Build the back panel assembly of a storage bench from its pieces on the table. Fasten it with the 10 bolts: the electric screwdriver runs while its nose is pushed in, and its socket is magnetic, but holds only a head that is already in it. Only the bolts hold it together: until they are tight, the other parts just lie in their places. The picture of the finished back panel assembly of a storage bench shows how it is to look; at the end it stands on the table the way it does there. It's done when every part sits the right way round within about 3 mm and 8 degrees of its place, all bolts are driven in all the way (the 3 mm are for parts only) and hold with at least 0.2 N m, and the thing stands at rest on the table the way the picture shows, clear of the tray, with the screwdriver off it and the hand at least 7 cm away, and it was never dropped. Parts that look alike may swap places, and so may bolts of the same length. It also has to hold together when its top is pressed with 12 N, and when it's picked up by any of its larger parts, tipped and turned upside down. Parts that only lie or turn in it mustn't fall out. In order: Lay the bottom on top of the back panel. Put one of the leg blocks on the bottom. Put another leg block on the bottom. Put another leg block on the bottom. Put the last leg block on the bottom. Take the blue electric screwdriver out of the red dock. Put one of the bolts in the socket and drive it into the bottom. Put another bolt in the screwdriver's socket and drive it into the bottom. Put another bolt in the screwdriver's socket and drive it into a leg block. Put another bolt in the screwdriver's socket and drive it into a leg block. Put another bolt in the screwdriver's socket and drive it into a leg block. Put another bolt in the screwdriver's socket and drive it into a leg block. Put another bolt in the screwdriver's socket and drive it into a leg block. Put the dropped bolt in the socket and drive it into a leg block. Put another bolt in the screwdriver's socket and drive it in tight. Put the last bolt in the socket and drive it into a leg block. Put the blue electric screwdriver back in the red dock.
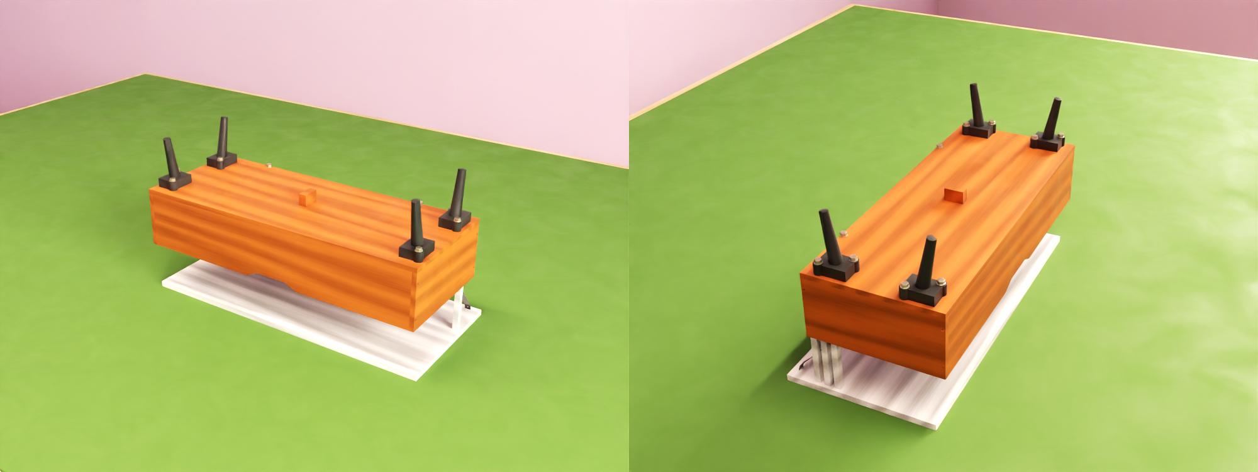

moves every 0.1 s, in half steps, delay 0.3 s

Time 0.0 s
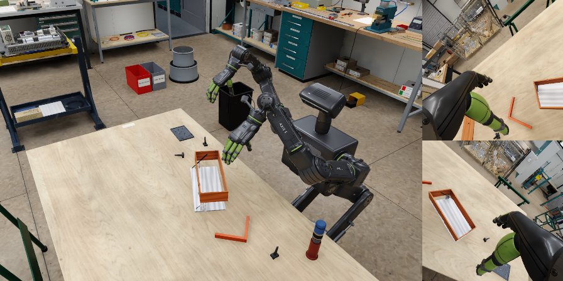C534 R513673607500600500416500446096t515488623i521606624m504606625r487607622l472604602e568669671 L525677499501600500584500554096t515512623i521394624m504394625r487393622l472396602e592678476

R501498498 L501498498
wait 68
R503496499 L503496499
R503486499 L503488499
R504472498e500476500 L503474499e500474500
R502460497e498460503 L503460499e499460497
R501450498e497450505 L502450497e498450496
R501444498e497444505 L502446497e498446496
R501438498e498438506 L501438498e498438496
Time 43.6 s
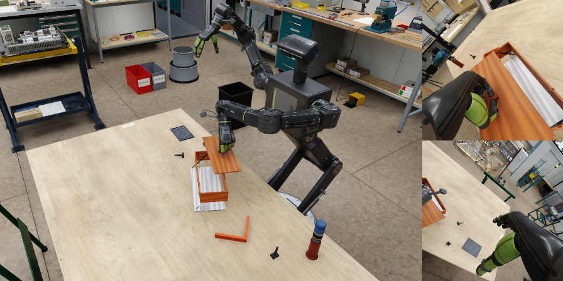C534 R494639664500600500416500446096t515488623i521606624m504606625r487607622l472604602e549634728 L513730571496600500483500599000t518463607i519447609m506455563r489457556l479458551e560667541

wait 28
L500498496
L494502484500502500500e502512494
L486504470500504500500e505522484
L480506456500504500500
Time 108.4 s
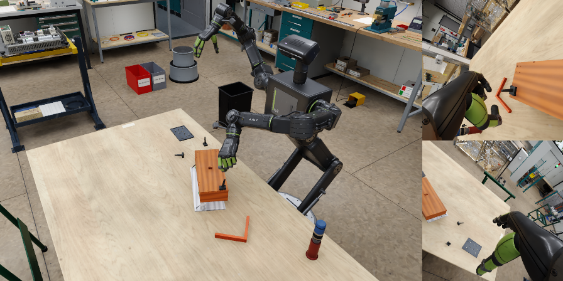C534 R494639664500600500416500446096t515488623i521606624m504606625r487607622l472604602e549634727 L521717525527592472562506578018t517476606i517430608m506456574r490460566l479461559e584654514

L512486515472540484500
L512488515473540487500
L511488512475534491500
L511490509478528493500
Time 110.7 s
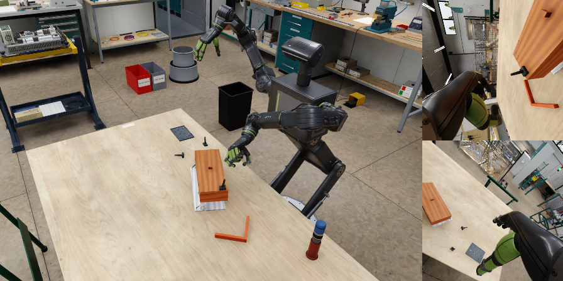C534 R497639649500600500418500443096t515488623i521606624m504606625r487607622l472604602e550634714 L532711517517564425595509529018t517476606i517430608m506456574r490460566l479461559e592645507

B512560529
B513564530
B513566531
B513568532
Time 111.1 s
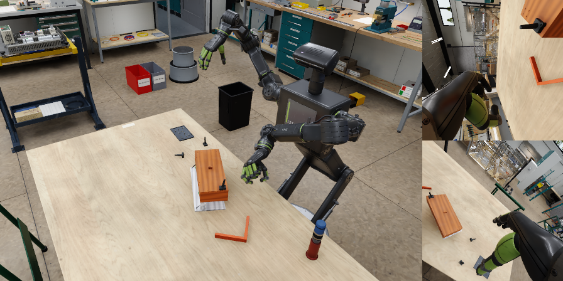C534 R504639620500600500422500437096t515488623i521606624m504606625r487607622l472604602e552634689 L549711490522564426593509536018t517476606i517430608m506456574r490460566l479461559e609645485

B513568532
B513568532
B513567532
B512564530
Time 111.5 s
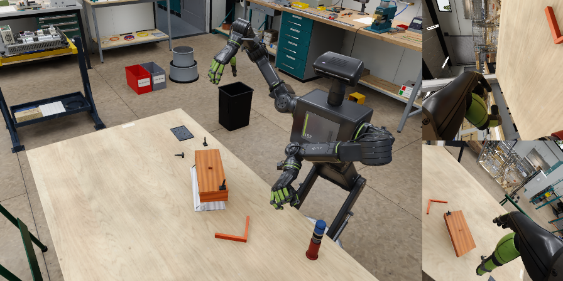C534 R517639581500600500429500430096t515488623i521606624m504606625r487607622l472604602e557634655 L574711457529564429589509545018t517476606i517430608m506456574r490460566l479461559e634645458

B512561529
B511556527
B510553525
B509547522
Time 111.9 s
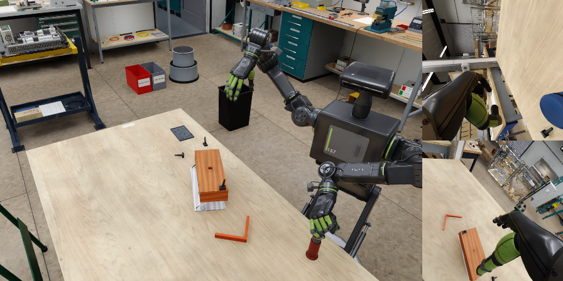C534 R533639544500600500436500423096t515488623i521606624m504606625r487607622l472604602e566634622 L602711426536564432584509553018t517476606i517430608m506456574r490460566l479461559e662645434

B509541519
B507534516
B506527513
B504519510
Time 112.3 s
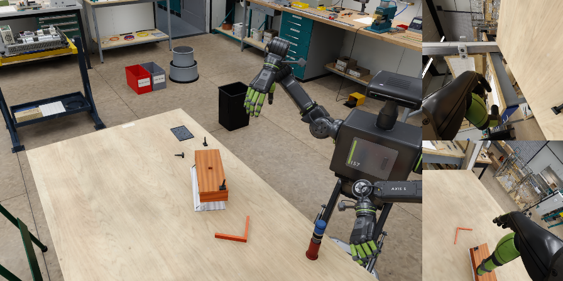C534 R549639516500600500442500419096t515488623i521606624m504606625r487607622l472604602e576634597 L627711404541564435580509560018t517476606i517430608m506456574r490460566l479461559e685645416

B502511505
hold
hold
hold
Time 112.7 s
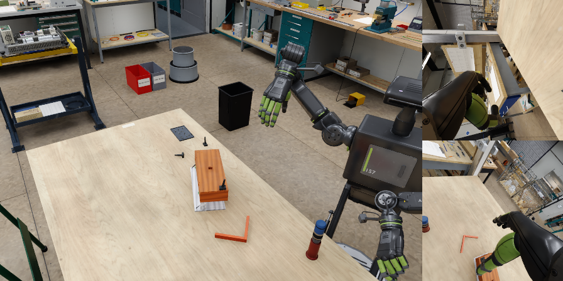C534 R559639501500600500445500416096t515488623i521606624m504606625r487607622l472604602e582634583 L641711392544564437577509563018t517476606i517430608m506456574r490460566l479461559e699645407

hold
hold
hold
hold
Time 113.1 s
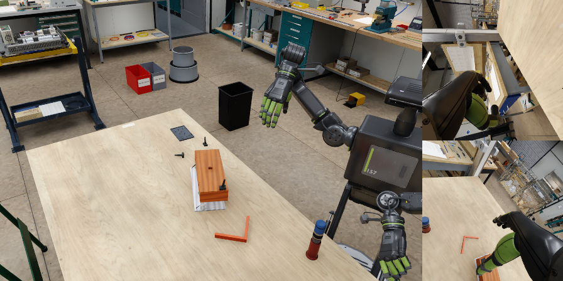C534 R558639502500600500446500416096t515488623i521606624m504606625r487607622l472604602e582634582 L641711393544564437577509563018t517476606i517430608m506456574r490460566l479461559e700645407

hold
hold
hold
hold
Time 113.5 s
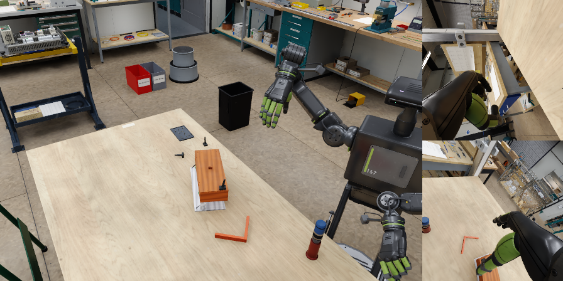C534 R559639501500600500446500416096t515488623i521606624m504606625r487607622l472604602e582634582 L642711392544564437577509563018t517476606i517430608m506456574r490460566l479461559e700645407

hold
hold
hold
hold
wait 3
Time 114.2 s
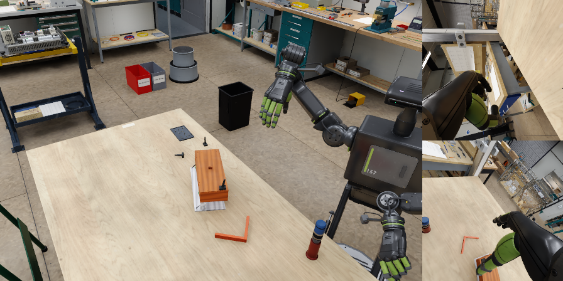C534 R559639501500600500446500416096t515488623i521606624m504606625r487607622l472604602e582634582 L641711392544564437577509563018t517476606i517430608m506456574r490460566l479461559e700645407

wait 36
L503502501
L504516500
L509536499
L509558499
L508576497
L509586499e474550493
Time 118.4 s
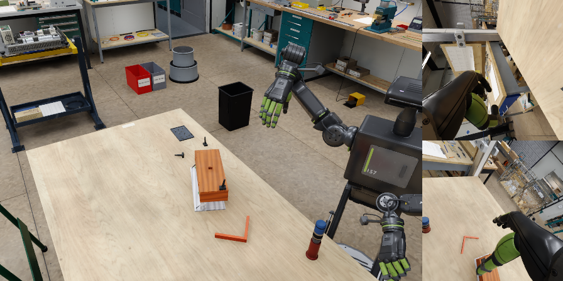C534 R559639501500600500446500416096t515488623i521606624m504606625r487607622l472604602e582634582 L642714392544564437577509563018t517476606i517430608m506456574r490460566l479461559e699646406

L510590501
L512590500
L512588500
L509578499e493568493
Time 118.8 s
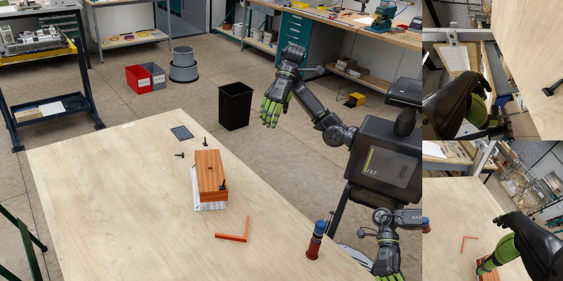C534 R559639501500600500446500416096t515488623i521606624m504606625r487607622l472604602e582634582 L643731392544564437577509563018t517476606i517430608m506456574r490460566l479461559e695656404

L506562498
L506542498
L503526501
L500510500
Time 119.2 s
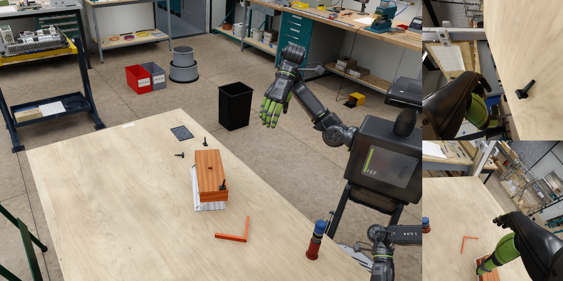C534 R559639501500600500446500416096t515488623i521606624m504606625r487607622l472604602e582634582 L645750392545564437577509563018t517476606i517430608m506456574r490460566l479461559e692670403

hold
L503498501
hold
hold
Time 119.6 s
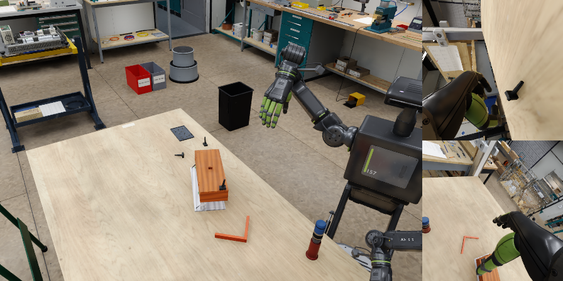C534 R559639501500600500446500416096t515488623i521606624m504606625r487607622l472604602e582634582 L645755391544564437577509563018t517476606i517430608m506456574r490460566l479461559e691676403

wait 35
L503502501
L503518501
L503532501e504540500
L501540502e509554499
L503542501500500500500
L504534502
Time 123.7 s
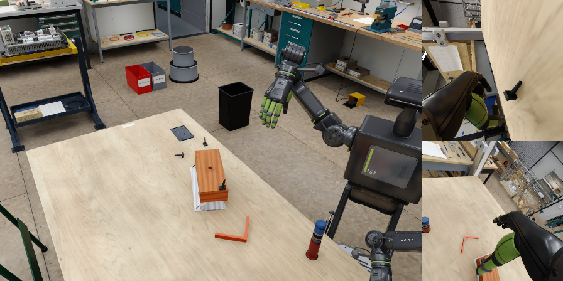C534 R559639501500600500446500416096t515488623i521606624m504606625r487607622l472604602e582634582 L645757392544564437577509563018t517476606i517430608m506456574r490460566l479461559e691677403

L501522502e504526502
hold
L503502501
Lt500499500i500501500
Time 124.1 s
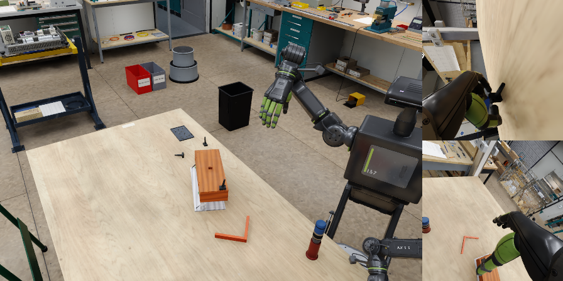C534 R559639501500600500446500416096t515488623i521606624m504606625r487607622l472604602e582634582 L645765392545564437577508563018t517476606i517430608m506456574r490460566l479461559e691687403

Lt501495500i501505500
hold
Li501505500
Li500505500
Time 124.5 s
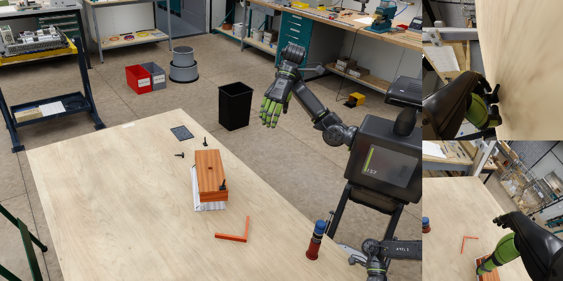C534 R559639501500600500446500416096t515488623i521606624m504606625r487607622l472604602e582634582 L645767392544564437577509563018t517476606i517430608m506456574r490460566l479461559e692689403

Lt500499500i500505500
Lt500498500i500505500
Lt500497500i499500500
Lt500496500i500499500
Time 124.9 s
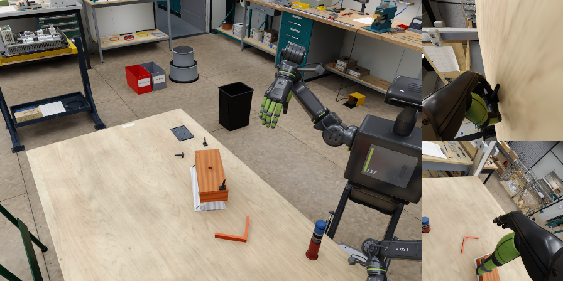C534 R559639501500600500446500416096t515488623i521606624m504606625r487607622l472604602e582634582 L645767392544564437577509563010t518471606i518436608m506456574r490460566l479461559e692689403

Lt500500499i500503499
Lt500498498i501506497m500500498r500500498l500499499
Lt501496497i502508496m500500497r500500497l501500497
Li501507497m500500497
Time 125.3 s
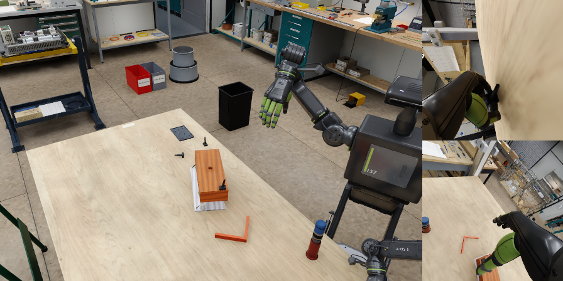C534 R559639501500600500446500416096t515488623i521606624m504606625r487607622l472604602e582634582 L645767392544564437577509563007t517469607i518437608m506456574r490460566l479461559e692689403

Lt501495498m500500497r500500497l501500497
Lm500500497r500500497
Lm500500497l500500498
Lm500500497r500499497l500500498
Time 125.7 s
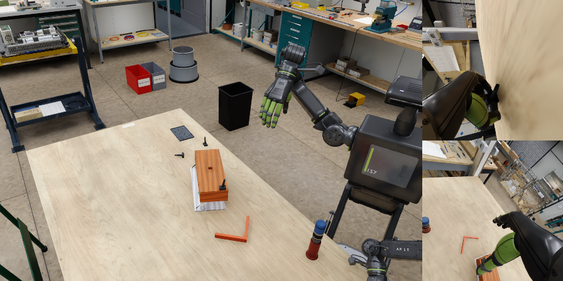C534 R559639501500600500446500416096t515488623i521606624m504606625r487607622l472604602e582634582 L645767392544564437577509563007t518469606i518439608m506456571r490460563l479461557e692689403

L502498499m500500497l500500498
L502494499506500506500m500500497r500499497l500499498
L503488498512500511500m500500497r500499497l500499498
L503488498522500519500
L504492500529500527500m500499498r500499498l500499499
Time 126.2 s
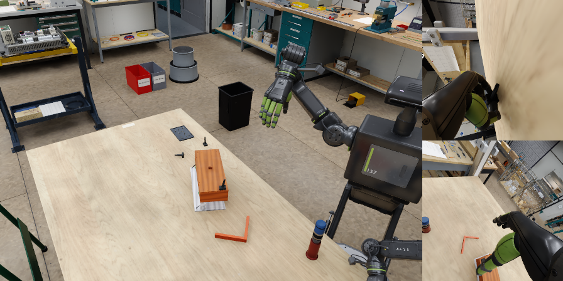C534 R559639501500600500446500416096t515488623i521606624m504606625r487607622l472604602e582634582 L645767392544564437577508563006t518469606i518438608m507456567r490459559l479461554e692689403

L504494500533500529500r500499499
L503496498534500531500l500499499e570486483
L503496498534500531500
L503496498534500531500
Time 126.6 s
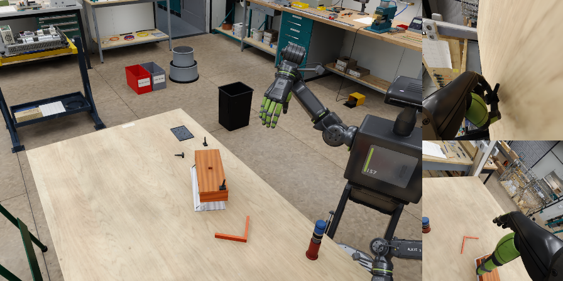C534 R559639501500600500446500416096t515488623i521606624m504606625r487607622l472604602e582634582 L645766392535578448576509564006t518469606i518438608m507456563r490458557l479460552e702686399

L503494498534500531500
L504498500536500529500e572500501
L503502498536500529500t499495498
L503504498534500531500
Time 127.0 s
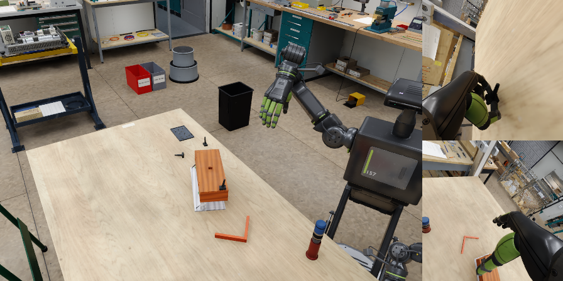C534 R559639501500600500446500416096t515488623i521606624m504606625r487607622l472604602e583635582 L645766393515594471574509567007t518469606i518438608m507455563r490457556l478459551e718684397

L503506498535500532500e557512511
L503506498535500532500
L502504499534500531500
L503508501533500529500
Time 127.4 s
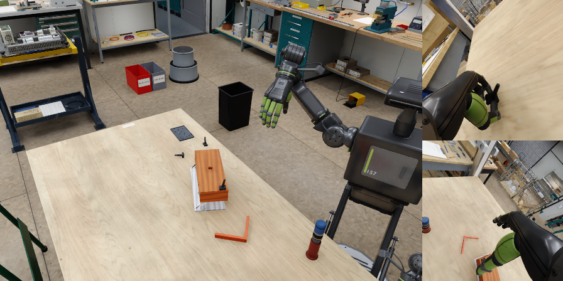C534 R559639501500600500446500416096t515488623i521606624m504606625r487607622l472604602e582635582 L644766394493600497572508569007t517469607i518438608m507455563r490457556l478459551e733686398

L502504499529500527500
L502504499526500522500
L502504499517500515500
L503506501509500511500
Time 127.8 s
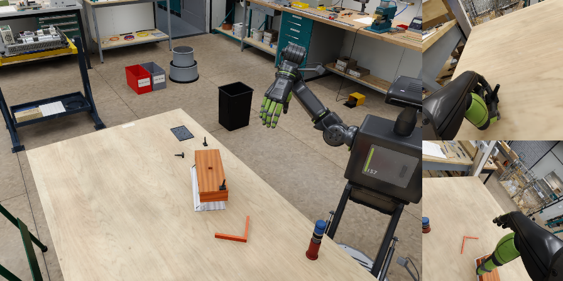C534 R559639501500600500446500416096t515488623i521606624m504606625r487607622l472604602e582634582 L643768394470593522570506571007t517469607i518438608m507455563r490457556l478459551e743689400

Lt501495497
Lt501496498i501506498
Lt500499499i500502499
Lt500501500i500499500
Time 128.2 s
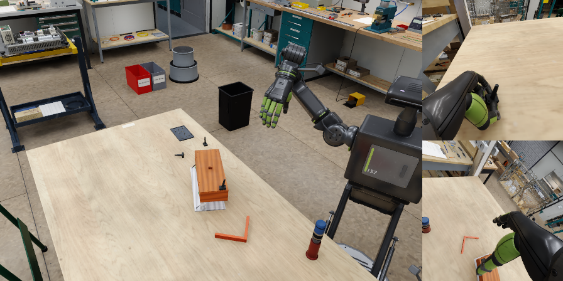C534 R559639501500600500446500416096t515488623i521606624m504606625r487607622l472604602e582634582 L643769395459584535569505572007t517469607i518438608m507455563r490457556l478459551e745691401

Lt499504501i499497500
Lt499506501i499495500
Lt499509501i499491499m500501505r500500503l500500503
Lt499505500i499494500m500502507r500501504l500501503
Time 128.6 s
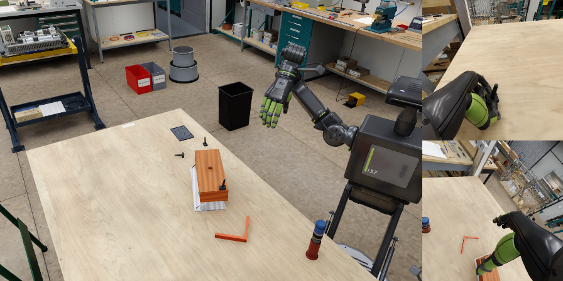C534 R559639501500600500446500416096t515488623i521606624m504606625r487607622l472604602e582634582 L643769395458584535569505572007t518469606i518438608m507455563r490457556l478459551e745691401

Lt500502499m500501509r500502507l501502506
Lr500501504l500501503
L502498499496500493500m500499504r500499504l501502503
L503498501490498485500r500500502l500501503
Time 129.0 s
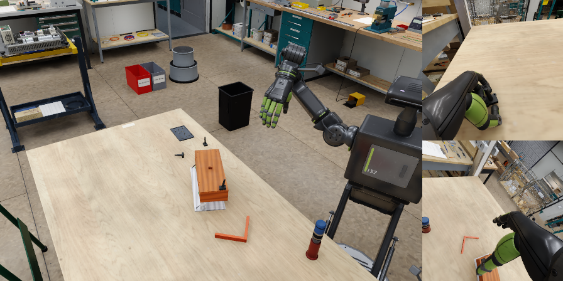C534 R559639501500600500446500416096t515488623i521606624m504606625r487607622l472604602e582634582 L643769395458584535569505572019t516477607i517430608m507456567r490458559l478459553e745691401

L503498501483498478500m500500502r500500502
L503498498480498472500e470474486
L502496499480498472500r500501501l500500501
L502496499482498476500r500501501
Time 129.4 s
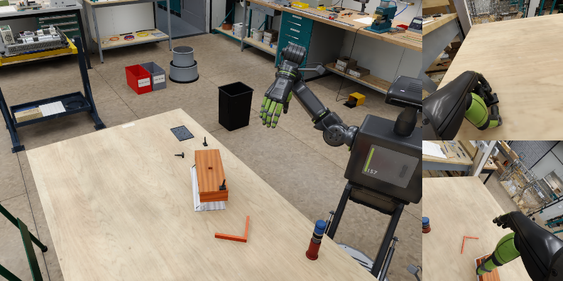C534 R559639501500600500446500416096t515488623i521606624m504606625r487607622l472604602e582634582 L644769395463587532569503572019t517477606i517429608m507456573r490458564l479461557e744690401

L502496499485500481500
L504500500491500487500r500500501
L502498499496500493500
hold
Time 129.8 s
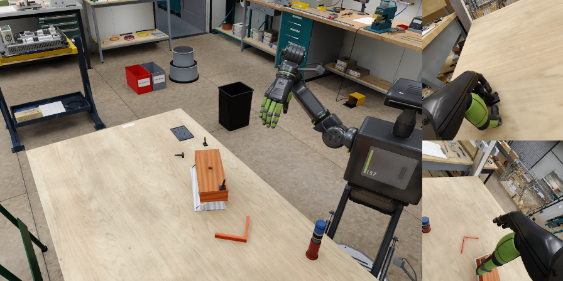C534 R559639501500600500446500416096t515488623i521606624m504606625r487607622l472604602e583635582 L644769394481597518568500573019t517477606i517429608m507457574r490460565l478461559e738685398

hold
hold
hold
hold
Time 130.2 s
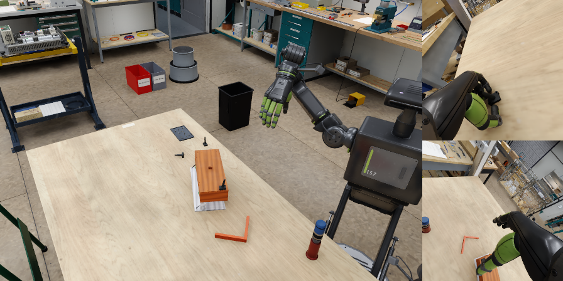C534 R559639501500600500446500416096t515488623i521606624m504606625r487607622l472604602e583635582 L645769393487598513568499573019t517477606i517429608m507457574r490460566l478461559e735684398

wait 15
L501500502
L499504503498498501500
L499506503t501495500i501505500
hold
L501500502i501505500
Li500505500
Lt500499500i500505500
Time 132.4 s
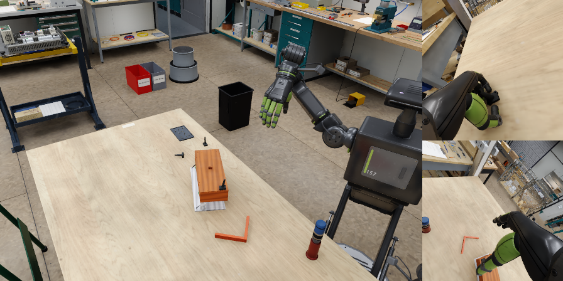C534 R559639501500600500446500416096t515488623i521606624m504606625r487607622l472604602e583635582 L645770394486598513568500574018t517476606i517430608m507457574r490460566l478461559e735685398

Lt499503500i500505500
Li501505500
Li501505500
Li501505500
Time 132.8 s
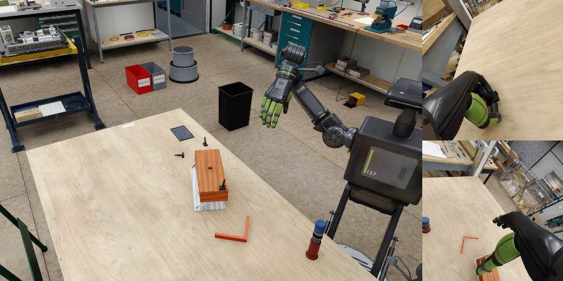C534 R559639501500600500446500416096t515488623i521606624m504606625r487607622l472604602e583635582 L645770394486598513568500574010t518472606i518437608m507457574r490460566l478461559e735686398

Li500505500
Lt501498500i500501499
Lt501495499i500502498m500500498r500500498l501499499
Lt501493498i501504497m500500497r500500497l501499497
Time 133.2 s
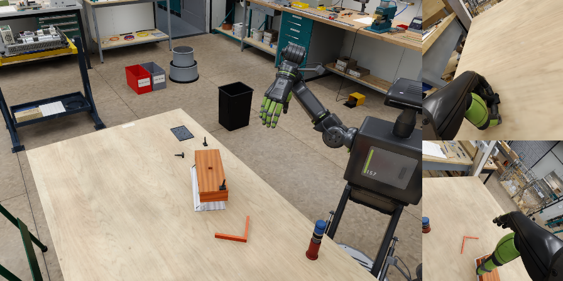C534 R559639501500600500446500416096t515488623i521606624m504606625r487607622l472604602e583635582 L645770394486598513568500574010t517475606i519442608m507457574r490460566l478461559e735686398

hold
Li501506497m500500497r500500497
Lt499497498m500500497r500500497l500500498
Lm500500497l500500498
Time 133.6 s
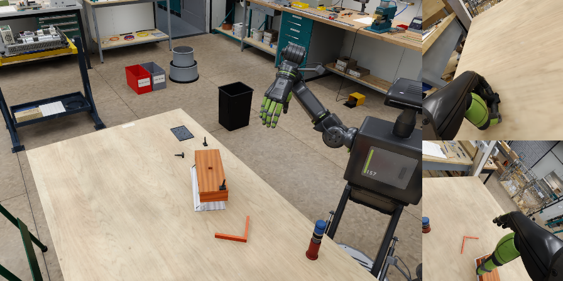C534 R559639501500600500446500416096t515488623i521606624m504606625r487607622l472604602e583635582 L645770394486598513568500573008t518472606i518442608m507456573r490460565l479461558e735685398

Lm500500497r500500497l500500498
Lm500500497l500499498
L502492499m500500497r500499497l500499498
L502476503m500500497l500499498
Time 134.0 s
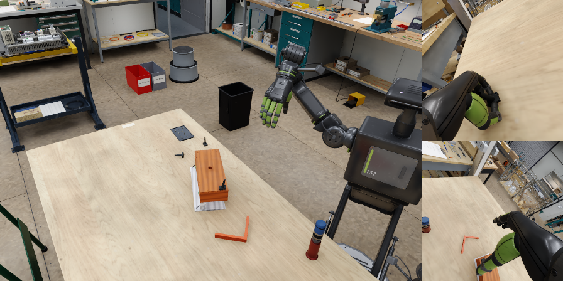C534 R559639501500600500446500416096t515488623i521606624m504606625r487607622l472604602e583635582 L645770394486598513568500574007t518471607i518441608m507456569r490460561l479460555e735685398

L506456513500504500500t498497498m500500497r500499498l500499498
L516440525500512500500m500499498r500499498
L528432529500522500500m500499498l500499499e539446508
Re500500500 L538432523500528500500m500499499r499499499
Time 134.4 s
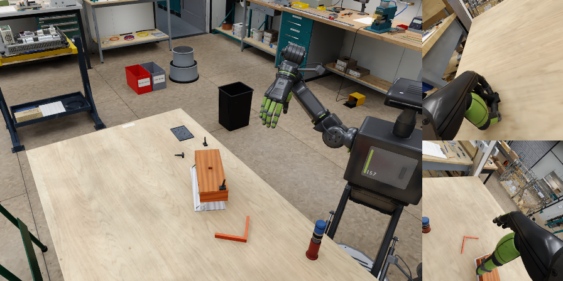C534 R559639501500600500446500416096t515488623i521606624m504606625r487607622l472604602e583635582 L645768394487598513568500574007t518471607i518441609m507456565r490459558l479459553e736684398

L542434513502534499500r499499499e558450520
L545442507503536498500i502508496e561466525
L541436497500538500500e558474527
L543442494500538500500e558492527
